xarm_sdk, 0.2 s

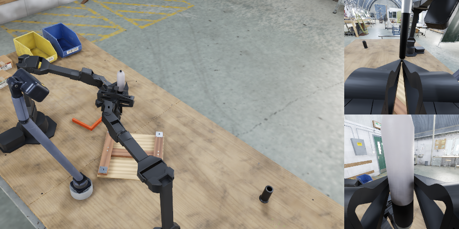R 293 48 445, 85 53 2, 53 -85 1, 32. L 282 47 280, -22 -95 -24, -97 23 0, 1. Camera -453 -778 1339, 59 43 -69, 66 -74 10
right.set_servo_cartesian([292.7, 47.6, 444.8, 15.6, -88.7, -163.8])
right.set_gripper_position(409)
left.set_servo_cartesian([281.6, 47.3, 280.3, 179.0, -76.3, -102.1])
left.set_gripper_position(17)

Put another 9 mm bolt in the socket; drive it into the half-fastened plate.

right.set_servo_cartesian([291.2, 48.6, 444.9, 21.6, -88.8, -165.7])
right.set_gripper_position(271)
left.set_servo_cartesian([281.4, 46.7, 280.6, 179.6, -76.3, -106.8])
left.set_gripper_position(0)
